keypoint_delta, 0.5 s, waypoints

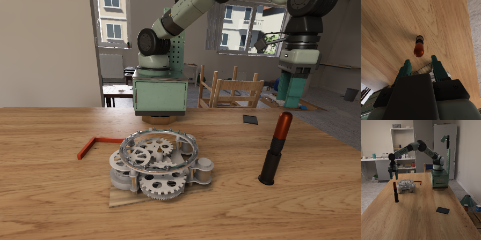R 288 124 463, 5 100 -1, -17 0 -99, 54. Camera 1158, 2 40 92, 100 -6 0

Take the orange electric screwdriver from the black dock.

R523519502477501503500501501
